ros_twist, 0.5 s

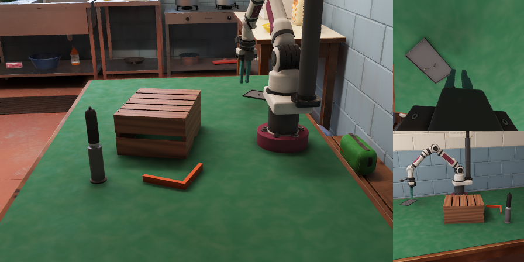R 67 -460 849, 5 -7 -100, 97 26 3, 15. Camera 329 1348 1376, -3 -92 -39, -100 4 -2

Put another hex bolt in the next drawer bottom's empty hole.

twist: {linear: {x: -0.126, y: -0.088, z: -0.093}, angular: {x: 0.35, y: 0.05, z: -0.47}}
gripper: {position: 0.015}
